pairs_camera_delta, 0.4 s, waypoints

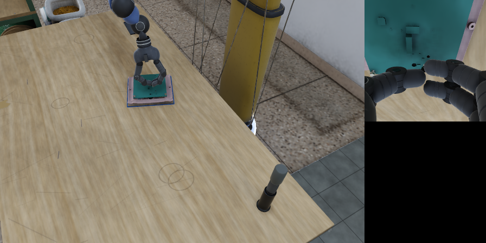R -133 -166 1292, 14 85 50, 99 -15 -2, 0, tips 0 -11 159, 15 8 161, -15 9 160. Base. Camera 1696, 1 -66 -75

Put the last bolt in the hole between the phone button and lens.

position x=+8 y=+7 z=-1 rotation rx=+7.9 ry=-8.7 rz=-3.5 thumb thumb_x=+0 thumb_y=+1 thumb_z=-1 index index_x=+0 index_y=-1 index_z=+0 middle middle_x=+0 middle_y=+0 middle_z=+0 | base forward=+0 left=+0 turn_left=+0.0
